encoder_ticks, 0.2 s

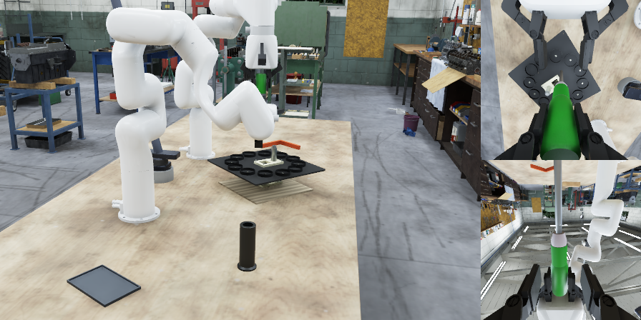R joints -9 -4 -1 139 75 104 43, 391 -139 320, -17 99 0, -99 -17 0, 52. L joints 32 9 22 80 -4 91 -26, 382 -68 386, 1 1 -100, -98 -18 -1, 34. Camera 630 -1581 596, -19 94 -29, 98 21 2
1941,2002,2034,3631,2901,3235,2540,52,2412,2153,2299,2964,2002,3086,1753,34

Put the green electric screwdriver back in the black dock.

1944,1998,2037,3635,2906,3230,2540,52,2416,2156,2301,2961,2001,3084,1755,0
